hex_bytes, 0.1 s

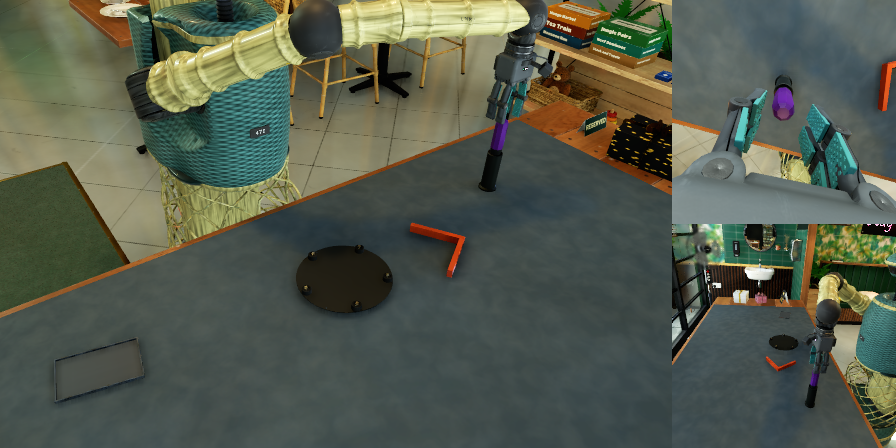R 436 601 1249, 0 100 0, -79 0 -62, 52. Camera 830, 2 61 79, 100 -3 0

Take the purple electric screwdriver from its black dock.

8037FD8A180080080088C
